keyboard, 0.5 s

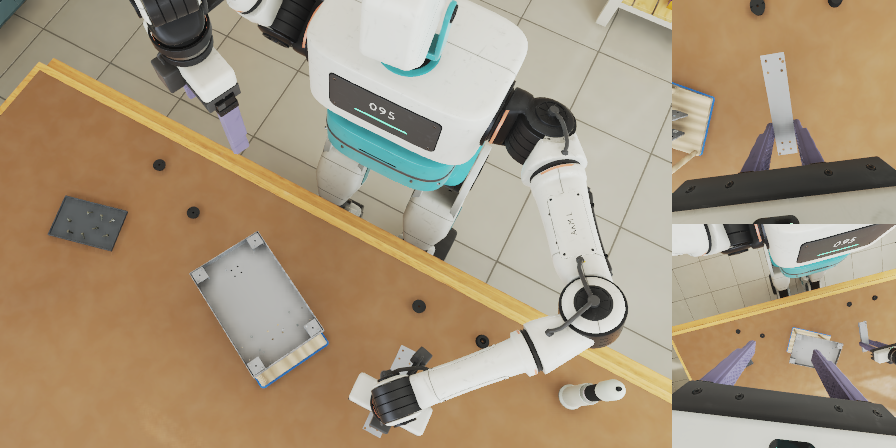R -169 741 432, 2 100 1, 62 0 -78, 104. L 91 1145 49, 0 100 0, 89 0 -45, 35. Base. Camera 1220, 0 94 34, 100 0 0

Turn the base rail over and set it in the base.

R> d38 f35 s87 i6 e39 l25 x52 L> a2 r101 w30 i17 q43 x35
